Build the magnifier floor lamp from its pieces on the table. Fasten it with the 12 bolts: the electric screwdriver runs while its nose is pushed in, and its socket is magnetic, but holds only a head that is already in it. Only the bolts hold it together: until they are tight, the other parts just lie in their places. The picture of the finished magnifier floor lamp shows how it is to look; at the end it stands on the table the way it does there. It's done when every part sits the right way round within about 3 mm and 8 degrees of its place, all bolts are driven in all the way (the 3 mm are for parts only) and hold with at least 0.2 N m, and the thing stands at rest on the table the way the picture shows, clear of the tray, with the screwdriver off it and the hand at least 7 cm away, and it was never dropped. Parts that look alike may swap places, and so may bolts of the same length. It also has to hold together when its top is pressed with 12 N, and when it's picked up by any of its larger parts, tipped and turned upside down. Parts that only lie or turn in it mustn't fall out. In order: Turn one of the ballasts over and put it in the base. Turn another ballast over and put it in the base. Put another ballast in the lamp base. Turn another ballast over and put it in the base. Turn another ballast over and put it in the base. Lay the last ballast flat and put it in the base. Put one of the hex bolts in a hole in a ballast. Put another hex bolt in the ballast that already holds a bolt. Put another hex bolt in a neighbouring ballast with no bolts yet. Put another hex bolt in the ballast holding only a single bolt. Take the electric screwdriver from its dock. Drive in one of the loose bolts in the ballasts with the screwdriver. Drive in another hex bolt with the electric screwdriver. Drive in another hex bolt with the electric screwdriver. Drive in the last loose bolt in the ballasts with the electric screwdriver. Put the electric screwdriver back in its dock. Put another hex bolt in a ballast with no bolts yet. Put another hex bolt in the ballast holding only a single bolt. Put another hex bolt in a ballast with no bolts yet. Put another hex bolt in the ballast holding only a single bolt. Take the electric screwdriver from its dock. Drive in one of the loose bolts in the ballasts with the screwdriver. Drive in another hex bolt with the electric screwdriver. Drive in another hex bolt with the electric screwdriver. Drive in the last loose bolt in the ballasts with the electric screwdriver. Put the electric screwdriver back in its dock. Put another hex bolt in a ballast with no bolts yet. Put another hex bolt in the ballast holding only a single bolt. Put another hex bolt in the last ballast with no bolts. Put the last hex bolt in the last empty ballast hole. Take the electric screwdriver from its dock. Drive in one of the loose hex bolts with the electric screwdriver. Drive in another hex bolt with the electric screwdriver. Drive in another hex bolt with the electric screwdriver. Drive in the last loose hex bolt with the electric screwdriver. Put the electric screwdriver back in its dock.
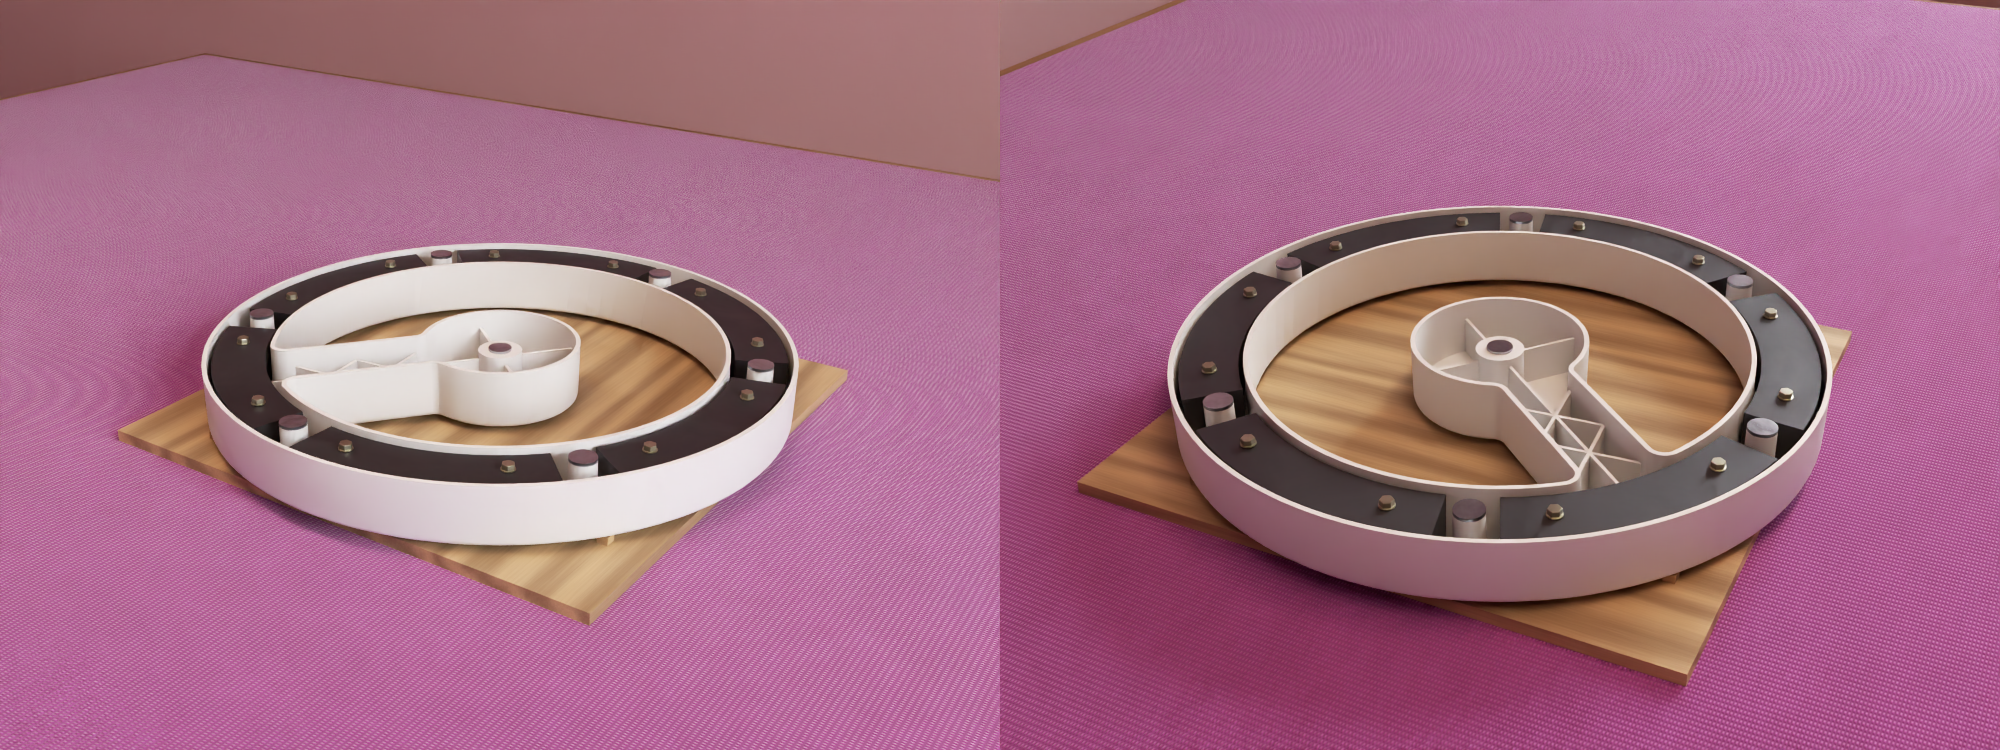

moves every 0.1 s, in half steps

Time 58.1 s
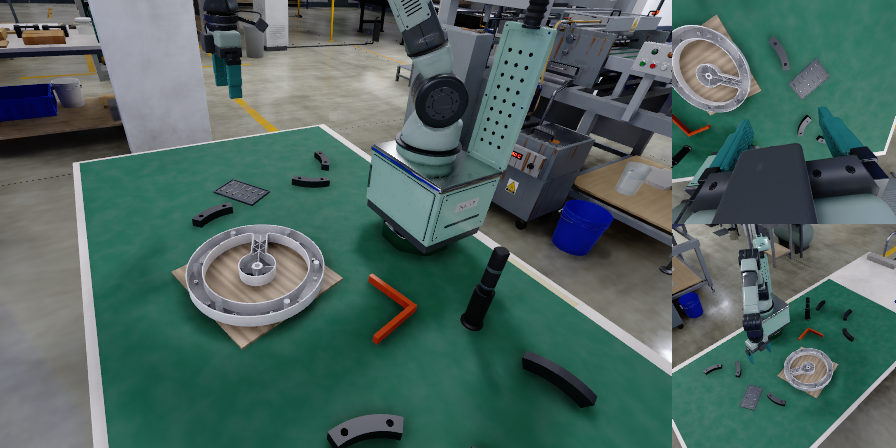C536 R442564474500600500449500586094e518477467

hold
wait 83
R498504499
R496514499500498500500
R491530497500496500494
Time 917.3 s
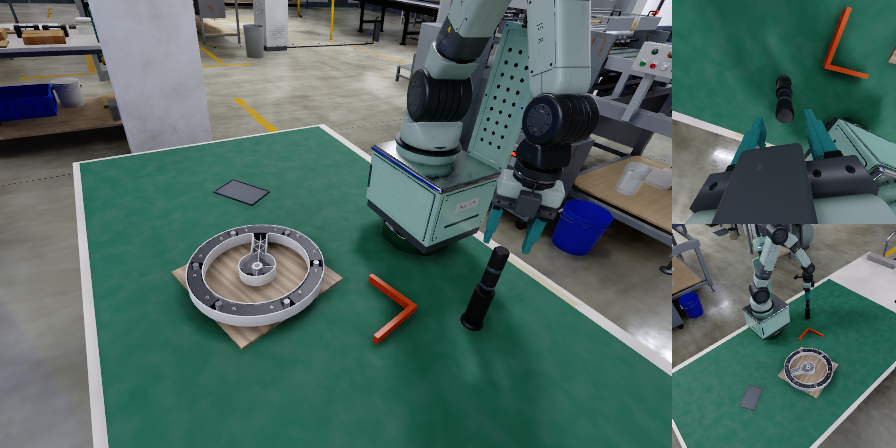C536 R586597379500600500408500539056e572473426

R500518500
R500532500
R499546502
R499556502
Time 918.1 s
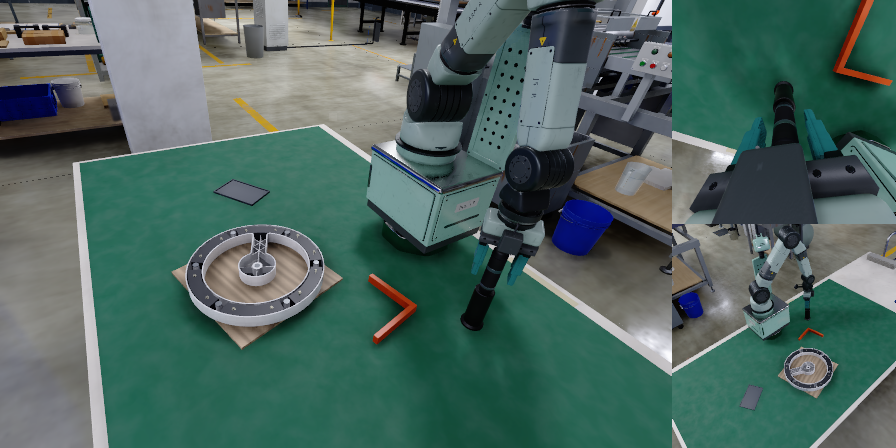C536 R586618379500600500408500539056e577483409

R500530500
R500518500
hold
R500502500
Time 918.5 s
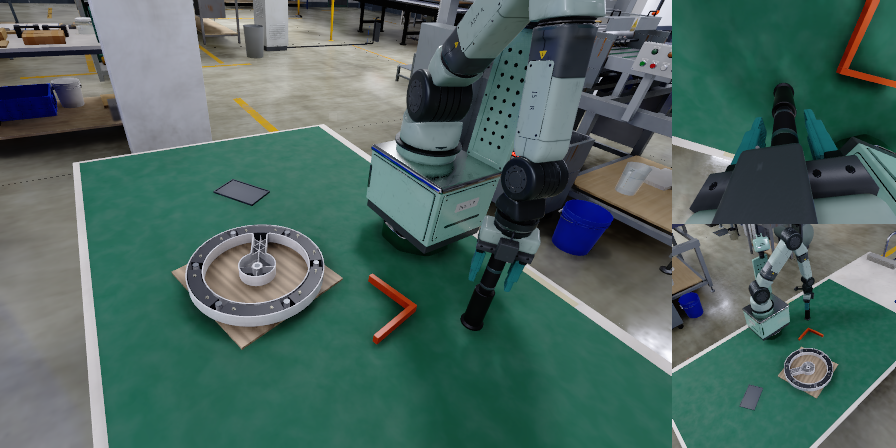C536 R586621379500600500408500539056e578486406

R500500500500500500460
R500500500500500500460
R500500500500500500460
R500500500500500500460
R500500500500500500463
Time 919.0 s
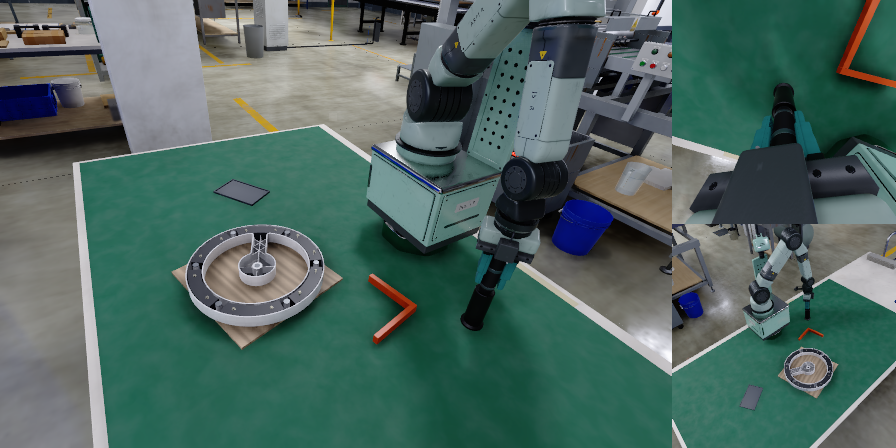C536 R586621379500600500408500539029e578486406

hold
hold
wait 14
R500492500
R500482500
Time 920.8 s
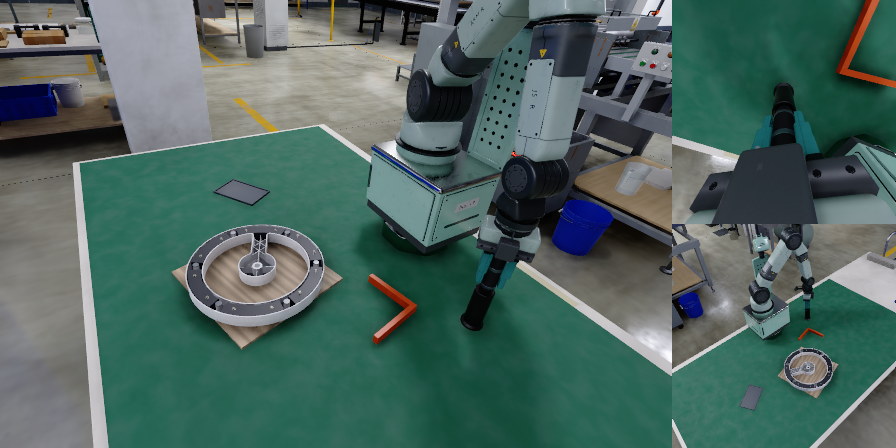C536 R586620379500600500408500539029e578486406

R500464500
R500446500
R498428499
R497420501
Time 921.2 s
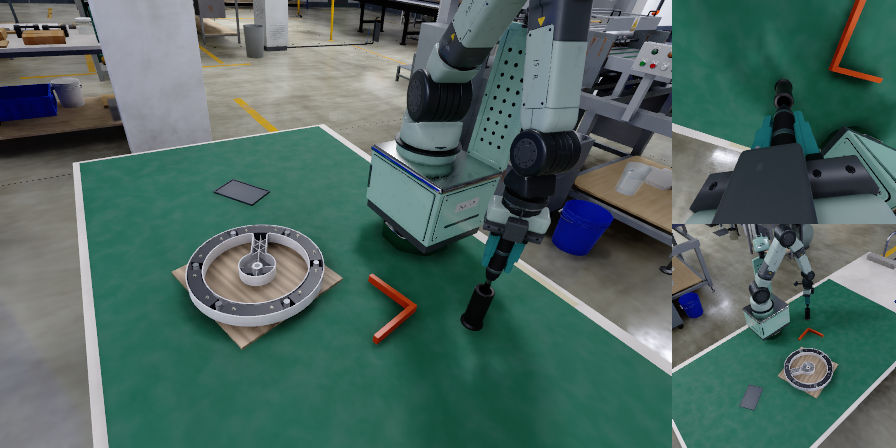C536 R586608379500600500408500539029e575479415

R487422502
R471430502
R448448502
R422464504
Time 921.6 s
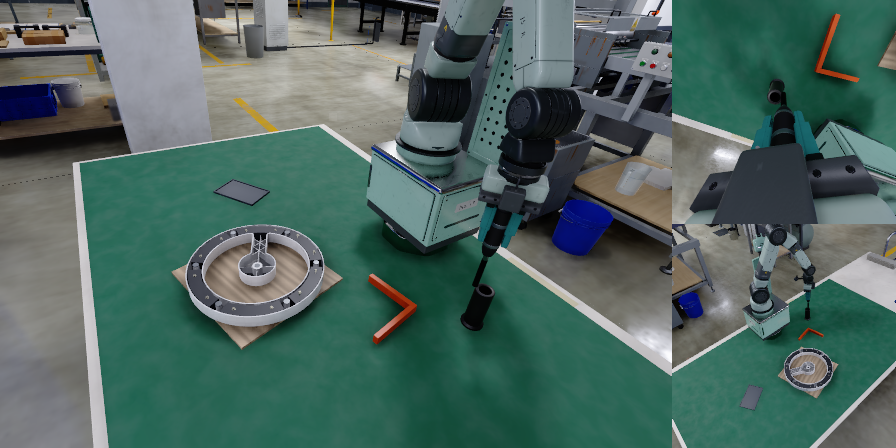C536 R577595380500600500408500539029e569472428

R409478505
R401486504
R396494505
R394498504
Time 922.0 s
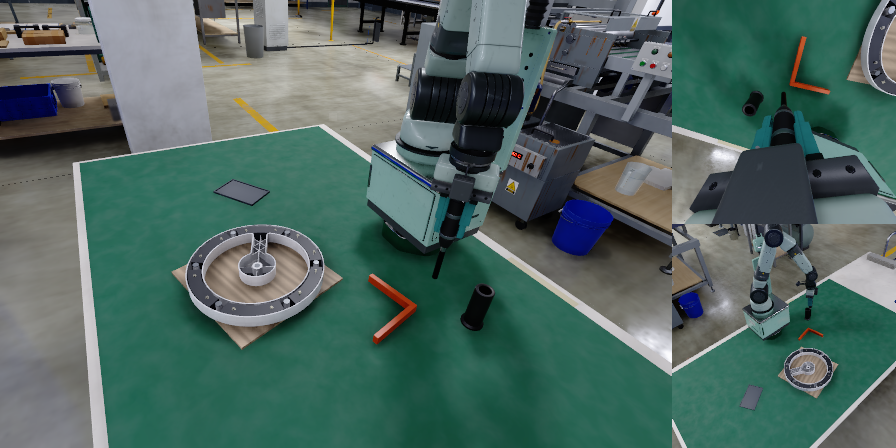C536 R556593381500600500408500539029e562470432

R394502504
R394504504
R396508505
R394514506
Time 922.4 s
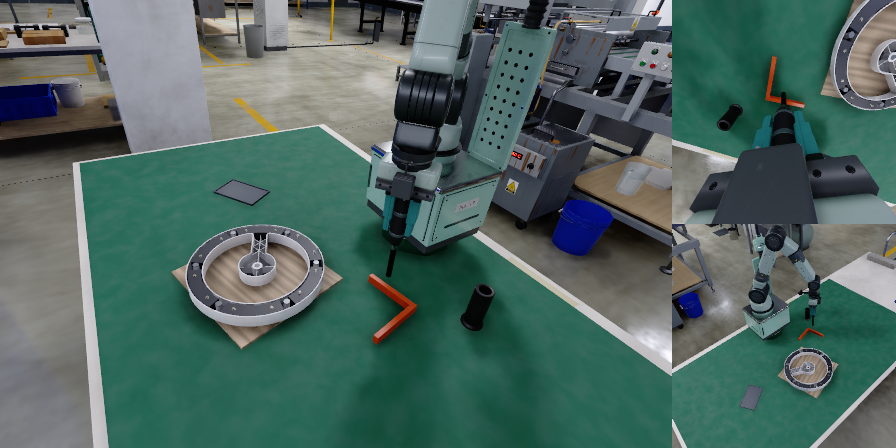C536 R533594382500600500408500539029e553472430

R398518506
R396520505
R399524504500500500500
R398528506
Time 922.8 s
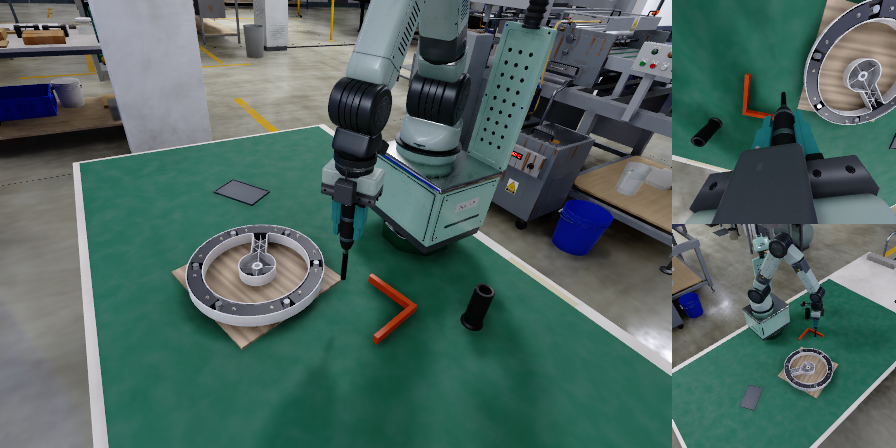C536 R511599384501600500408500539029e541476426

R407530505
R414532503
R431532503
R448530502
